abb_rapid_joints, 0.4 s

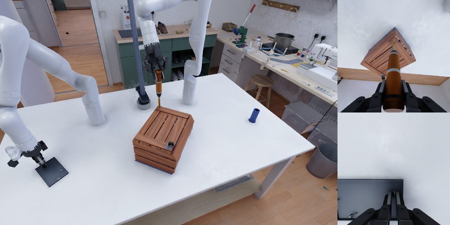R joints -37 37 13 120 -19 25 5, 322 -605 28, 0 0 -100, -86 -51 0, 7. L joints 44 4 -39 97 32 82 84, 258 32 382, 48 7 -87, -14 99 0, 31. Camera 1016 -216 807, -71 29 -64, 36 93 3
T_ROB_R: MoveAbsJ [-37.2,36.9,13.0,119.6,-18.5,25.4,5.4], vmax, fine, tool0;
T_ROB_R: g_MoveTo 7.3;
T_ROB_L: MoveAbsJ [43.9,3.6,-39.2,97.2,31.7,82.0,84.0], vmax, fine, tool0;
T_ROB_L: g_MoveTo 30.6;

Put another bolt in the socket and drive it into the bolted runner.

T_ROB_R: MoveAbsJ [-37.2,37.0,13.0,119.7,-18.6,25.2,5.4], vmax, fine, tool0;
T_ROB_R: g_MoveTo 8.6;
T_ROB_L: MoveAbsJ [43.7,3.7,-39.1,98.4,31.6,80.8,83.6], vmax, fine, tool0;
T_ROB_L: g_MoveTo 1.1;
